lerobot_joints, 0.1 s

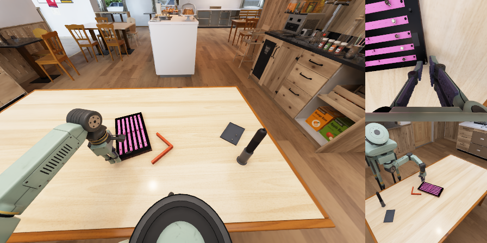R joints -104 91 85 119 86 94 63, 528 300 38, 0 0 -100, -98 -21 0, 15. Torso joints 585. Base. Head -2 45. Camera 237 -3 557, 71 -2 -71, -4 -100 0
{"j1.pos": -104.1, "j2.pos": 91.4, "j3.pos": 84.6, "j4.pos": 118.7, "j5.pos": 86.2, "j6.pos": 93.9, "j7.pos": 62.8, "grip.pos": 13, "t1.pos": 585.2, "forward.pos": 0.0, "left.pos": 0.0, "turn_left.pos": 0.0, "pan.pos": -2.0, "tilt.pos": 45.1}

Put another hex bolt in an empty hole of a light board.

{"j1.pos": -104.7, "j2.pos": 90.3, "j3.pos": 83.7, "j4.pos": 117.2, "j5.pos": 83.9, "j6.pos": 93.9, "j7.pos": 64.1, "grip.pos": 13, "t1.pos": 585.2, "forward.pos": 0.0, "left.pos": 0.0, "turn_left.pos": 0.0, "pan.pos": -2.0, "tilt.pos": 45.1}
